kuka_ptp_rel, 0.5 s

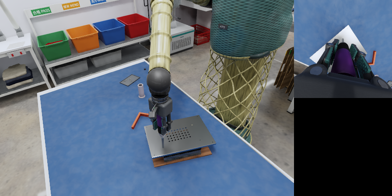R joints 111 -14 35 61 -34 -57 -143, 855 215 239, 0 0 -100, 17 -99 0, 34. Torso joints 767. Base. Camera 1195 657 831, -42 -66 -61, -80 59 -9

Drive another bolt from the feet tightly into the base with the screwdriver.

PTP_REL {A1 -0.23, A2 -0.06, A3 -0.08, A4 -0.16, A5 -0.04, A6 0.07, A7 -0.02}
GRIP(24.7)
